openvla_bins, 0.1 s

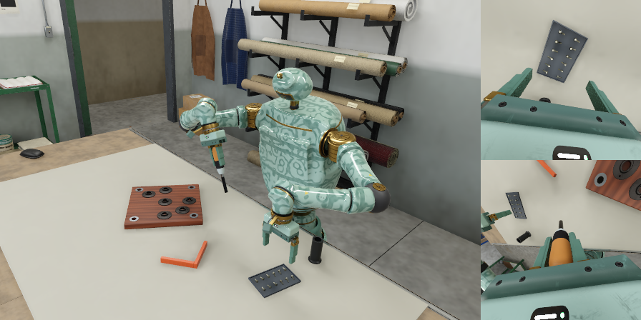R -83 10 1403, 23 97 12, -62 5 79, 31. L 124 292 1172, -3 91 42, -66 -33 68, 105. Base. Camera 863, 4 -91 -42

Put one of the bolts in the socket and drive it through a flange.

128 131 128 127 128 128 1 126 134 127 128 128 127 252 128 128 128
